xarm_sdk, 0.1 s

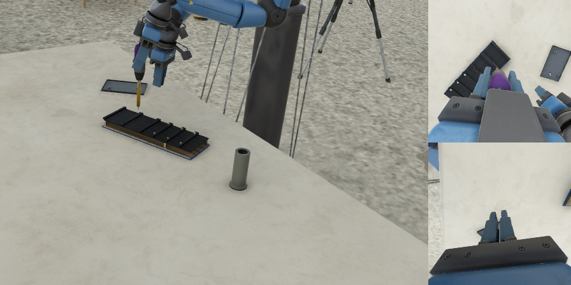R 331 -79 62, 8 -10 -99, 84 54 1, 10. L 485 44 196, 30 -18 -94, -54 -84 -1, 37. Base. Camera 1222 1280 735, -57 -67 -48, -79 61 9
right.set_servo_cartesian([331.2, -79.3, 62.3, 179.4, 7.4, 122.3])
right.set_gripper_position(88)
left.set_servo_cartesian([485.5, 43.6, 196.2, -179.4, -20.3, -33.0])
left.set_gripper_position(339)
base.move(0.0, 0.0, 0.0)

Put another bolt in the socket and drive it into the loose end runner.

right.set_servo_cartesian([325.5, -95.9, 59.2, 179.7, 16.1, 137.9])
right.set_gripper_position(89)
left.set_servo_cartesian([484.9, 43.5, 197.0, -179.4, -20.3, -33.0])
left.set_gripper_position(249)
base.move(0.0, 0.1, 0.0)
